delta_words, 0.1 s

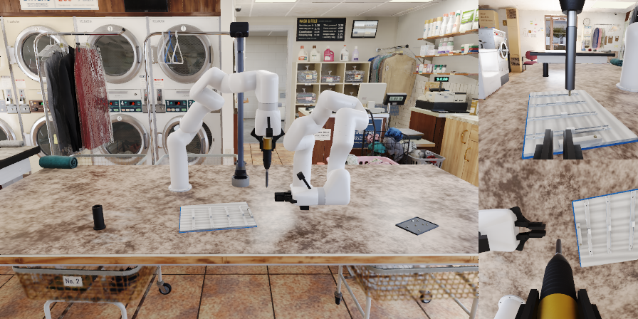R 113 296 1275, 2 99 13, -100 1 2, 36. L 173 518 1265, -100 3 3, 3 -2 100, 9. Camera 627, 0 27 96, 100 0 0

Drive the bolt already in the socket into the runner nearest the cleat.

R left 15 up 6 away 16 cw 1 close 35 L right 46 near 4 tipaway 4 tipright 6 close 1
